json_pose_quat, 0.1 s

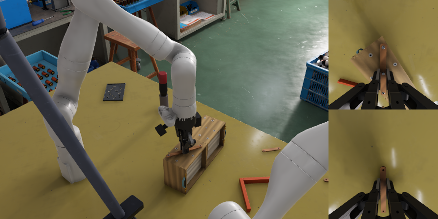R 532 -583 25, 0 0 -100, 14 99 0, 12. L 306 11 153, 0 0 -100, 44 90 0, 12. Camera -348 -544 945, 57 56 -60, 68 -73 -4
{"right": {"position": [0.532, -0.583, 0.025], "rotation": [0.001, -0.070, -0.998, -0.001], "gripper": 0.012}, "left": {"position": [0.306, 0.011, 0.153], "rotation": [0.001, 0.224, 0.975, 0.002], "gripper": 0.012}}

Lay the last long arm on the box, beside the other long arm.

{"right": {"position": [0.532, -0.583, 0.026], "gripper": 0.008}, "left": {"position": [0.306, 0.011, 0.148], "gripper": 0.008}}
